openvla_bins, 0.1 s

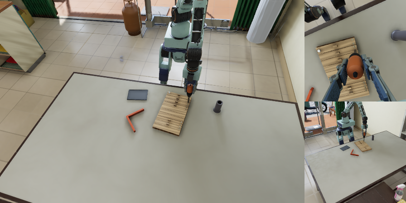R 237 -75 1122, 9 60 80, 93 24 -29, 37. Base. Camera 1025, -8 -60 -80

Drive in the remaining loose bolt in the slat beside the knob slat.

128 128 128 128 128 128 50 128 128 128
